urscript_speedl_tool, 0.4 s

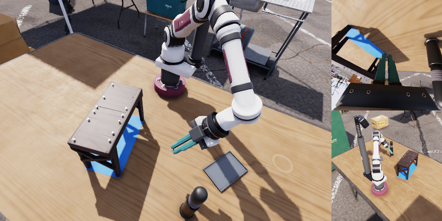R 64 472 251, -57 82 0, 37 26 -89, 6. Camera 619, 5 76 65, 100 -7 0

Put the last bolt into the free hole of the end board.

speedl(in_tool([-0.075, -0.139, 0.007, 0.32, -0.22, -1.22]), a=5)
rq_move(244)
